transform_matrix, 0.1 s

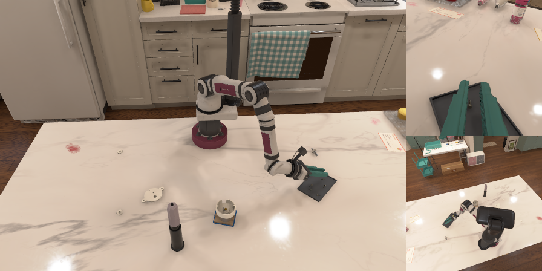R 299 439 52, -19 90 -38, 97 23 6, 14. Camera 1133 -48 964, -77 1 -64, 3 100 -2
matrix: -0.143 0.972 -0.187 0.299 0.361 0.227 0.905 0.439 0.922 0.062 -0.383 0.052; gripper: 0.014

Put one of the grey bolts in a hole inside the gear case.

matrix: -0.072 0.984 -0.162 0.299 0.369 0.177 0.912 0.439 0.927 0.006 -0.376 0.044
